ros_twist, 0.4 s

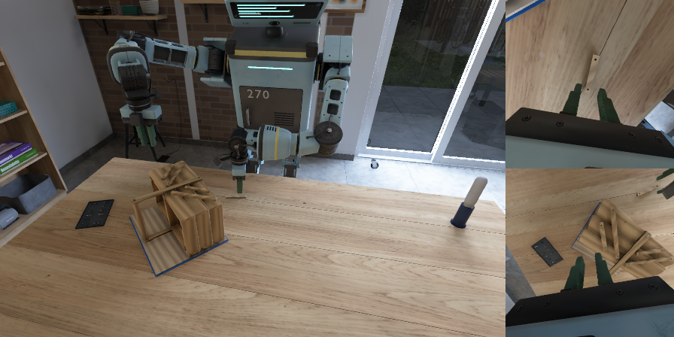R 498 -342 1054, -1 0 -100, -7 100 0, 21. L 368 -71 814, -1 -1 -100, -98 -21 1, 30. Base. Camera 1213 162 1468, -82 -18 -54, -21 98 0

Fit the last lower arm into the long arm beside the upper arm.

right_twist: {linear: {x: 0.000, y: -0.004, z: 0.004}, angular: {x: 0.00, y: 0.00, z: 0.00}}
right_gripper: {position: 0.021}
left_twist: {linear: {x: -0.003, y: -0.003, z: -0.016}, angular: {x: 0.03, y: -0.01, z: 0.02}}
left_gripper: {position: 0.030}
cmd_vel: {linear: {x: 0.000, y: 0.000}, angular: {z: 0.000}}
